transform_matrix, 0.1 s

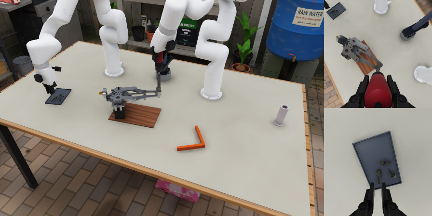R 458 -499 74, 0 0 -100, 6 100 0, 15. L 337 110 346, -19 -32 -93, -87 49 1, 37. Camera 1285 499 881, -72 -28 -64, -37 93 0
right matrix: -0.998 0.059 -0.003 0.458 0.059 0.998 0.000 -0.499 0.003 0.000 -1.000 0.074; gripper: 0.015
left matrix: -0.449 -0.873 -0.189 0.337 -0.811 0.487 -0.323 0.110 0.374 0.009 -0.927 0.346; gripper: 0.037

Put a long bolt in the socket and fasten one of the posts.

left matrix: -0.449 -0.873 -0.189 0.336 -0.811 0.487 -0.323 0.111 0.374 0.008 -0.927 0.345; gripper: 0.028
